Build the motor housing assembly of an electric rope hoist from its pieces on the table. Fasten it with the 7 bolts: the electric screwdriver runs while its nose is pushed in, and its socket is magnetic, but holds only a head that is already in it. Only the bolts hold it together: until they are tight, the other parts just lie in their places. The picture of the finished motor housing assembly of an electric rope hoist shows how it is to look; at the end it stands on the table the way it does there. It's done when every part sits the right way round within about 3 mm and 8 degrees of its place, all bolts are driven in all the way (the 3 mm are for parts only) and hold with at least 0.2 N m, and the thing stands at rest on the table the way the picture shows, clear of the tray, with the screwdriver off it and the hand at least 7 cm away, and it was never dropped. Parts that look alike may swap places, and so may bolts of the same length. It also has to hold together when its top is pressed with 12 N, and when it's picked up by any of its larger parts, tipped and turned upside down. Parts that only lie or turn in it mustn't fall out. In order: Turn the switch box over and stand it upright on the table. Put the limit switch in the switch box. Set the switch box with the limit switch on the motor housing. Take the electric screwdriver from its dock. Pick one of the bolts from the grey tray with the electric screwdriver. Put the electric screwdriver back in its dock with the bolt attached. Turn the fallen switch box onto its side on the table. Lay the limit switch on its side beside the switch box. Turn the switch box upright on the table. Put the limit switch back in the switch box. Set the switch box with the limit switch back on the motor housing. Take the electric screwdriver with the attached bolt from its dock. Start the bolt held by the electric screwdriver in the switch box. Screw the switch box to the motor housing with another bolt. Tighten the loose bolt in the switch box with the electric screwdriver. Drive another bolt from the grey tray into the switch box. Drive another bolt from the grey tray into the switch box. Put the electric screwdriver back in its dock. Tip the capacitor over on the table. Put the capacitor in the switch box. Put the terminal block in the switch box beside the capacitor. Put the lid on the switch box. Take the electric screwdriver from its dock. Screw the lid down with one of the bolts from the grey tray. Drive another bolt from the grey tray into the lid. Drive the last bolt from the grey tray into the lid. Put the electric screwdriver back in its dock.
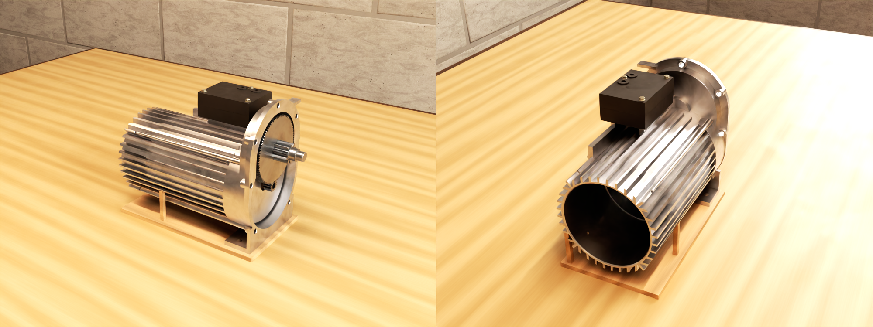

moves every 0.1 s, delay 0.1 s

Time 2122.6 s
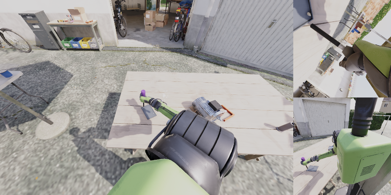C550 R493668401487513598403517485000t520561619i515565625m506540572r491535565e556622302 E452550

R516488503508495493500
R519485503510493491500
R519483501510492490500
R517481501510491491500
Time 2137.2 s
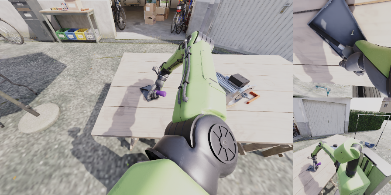C550 R501625359433511427518598499000t520561619i515565625m506540572r491534565e547542346 E452550

R503497500497505501500
R503495497496508503500
R501495492494509504500
R498495489493509505500
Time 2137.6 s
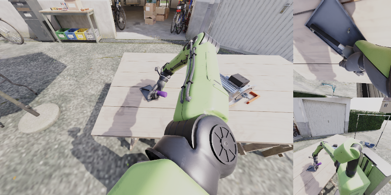C550 R501624358426505433514599492000t520561619i515565625m506540572r491534565e551543345 E452550

R496495489494509506500
R496496491495508505500
R498498495497504502500
hold
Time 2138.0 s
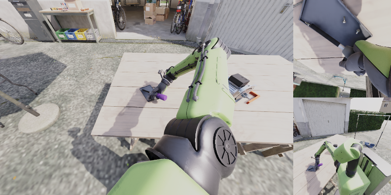C550 R500621354419493442504598482000t520561619i515565625m506540572r491534565e561546341 E452550

hold
hold
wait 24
R496502499501501499500
R492504497
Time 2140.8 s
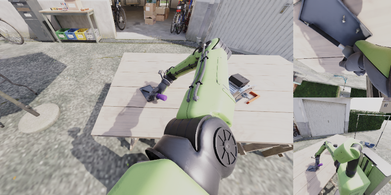C550 R500621354419493442505598482000t520561619i515565625m506540572r491534565e562546341 E452550

R492504498502501498500
R495504502503500496500
R497503503503499496500
R497502503502499497500
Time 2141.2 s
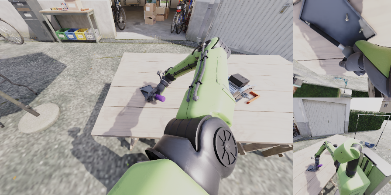C550 R498623353418497443507599484000t520561619i515565625m506540572r491534565e561545342 E452550

R497501503502499497500
R497501503
R498501503501500498500
R498501503501499497500
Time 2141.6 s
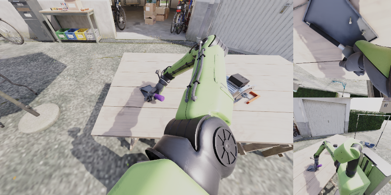C550 R496624354419501442510599488000t520561619i515565625m506540572r491534565e558544342 E452550

R497501503502499497500
R497501503501499497500
R497501503500497494500
R496502504499494491500
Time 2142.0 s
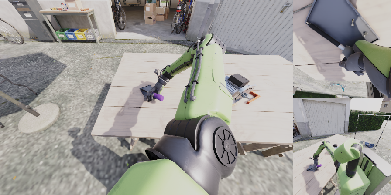C550 R496625356420505441513599490000t520561619i515565625m506540572r491534565e556543343 E452550

R496501503499495493500i506468485
Rm500500496
R498501502500498498500
R496502502500497497500
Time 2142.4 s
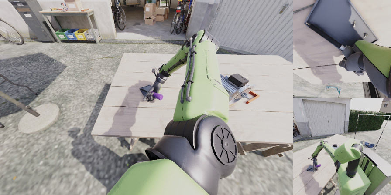C550 R495626357423511438521597491000t520561619i515566625m506540572r491535565e550541346 E452550

R495502502501497497500
R496501501500497498500
R497501501500497498500
R498501502500497498500
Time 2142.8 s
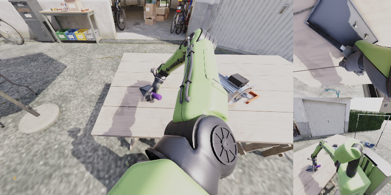C550 R493627357424515437524597494000t520561619i516565625m506539572r490535565e547540347 E452550

R498500502
R498500502499496499500t499521487
R499500502499496499500
Ri506469485
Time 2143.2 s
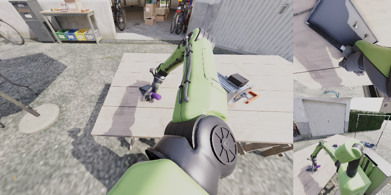C550 R492628358424517437526596495000t521560620i515564625m506539572r490535565e546540347 E452550

hold
R500499501m501500496
R502497499497497501500
R505495498495498503500
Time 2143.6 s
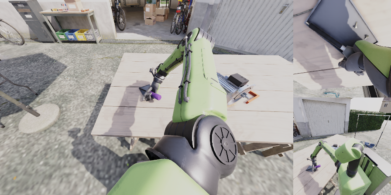C550 R492628358424518437526596496000t522560620i515563625m506539572r490535565e545540348 E452550

R505494498
R503496498497498501500
R501497498
R501498499t498522486
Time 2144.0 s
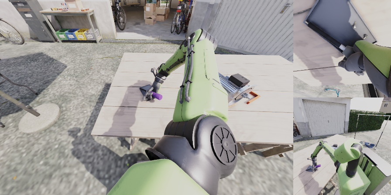C550 R494627357424514437523597493000t522560620i515563625m506539572r490535565e548540346 E452550

hold
hold
R500499499
R502497498499502503500
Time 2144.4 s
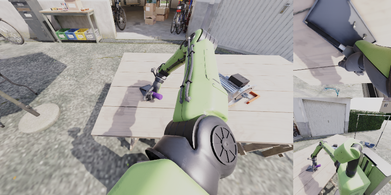C550 R494626357424513436523597492000t522560620i515563625m506539572r491535565e548540346 E452550

R505494498499505508500
R506494497498505508500
R505495497498503505500
R502494497497502504500
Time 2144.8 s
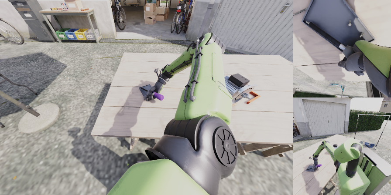C550 R496624356419504441512599489000t522560620i515563625m506539572r491534564e555542343 E452550

R502492496496502504500
R504493496495501504500
R506495496496501504500
R504497497498501502500
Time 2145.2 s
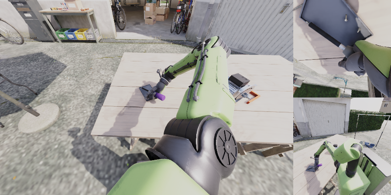C550 R498620355418495443505598483000t522560620i515563625m506539572r491534564e560544342 E452550

hold
hold
hold
hold
hold
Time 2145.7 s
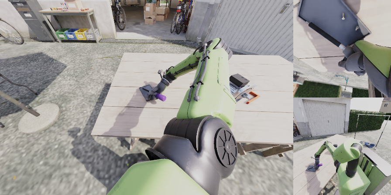C550 R499621354418493444504598482000t522560620i515563625m506539572r491534564e562546341 E452550

hold
hold
hold
hold
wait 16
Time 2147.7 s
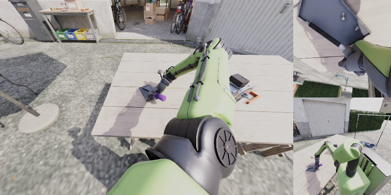C550 R499621354418493444504598482000t522560620i515563625m506539572r491534564e562546341 E452550

hold
hold
R500497501499500501500
R501486502496502504500
R501480502494502506500
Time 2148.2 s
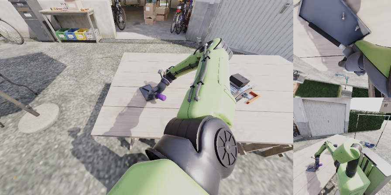C550 R499619354418490444502598480000t522560620i515563625m506539572r491534564e563546340 E452550

R500487501
R499496501499500501500
R499499501
hold
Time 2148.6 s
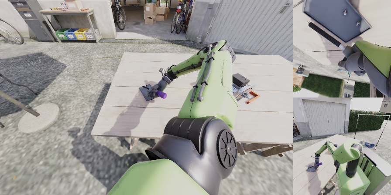C550 R499614355418483446497597475000t522560620i515563625m506539572r491534564e566547339 E452550

R500500499
hold
hold
hold
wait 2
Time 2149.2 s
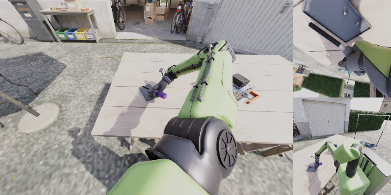C550 R499614355418483446496597475000t522560620i515563625m506539572r491534564e566547339 E452550

hold
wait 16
R500499501500501499500
R500497508499503497500
R501493517498506495500
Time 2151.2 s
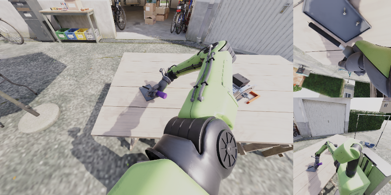C550 R499614355417483447497597475000t522560620i515563625m506539572r491534564e566547339 E452550

R502488527497509494500
R503484533496512493500
R505481535495513493500
R506479534494513493500
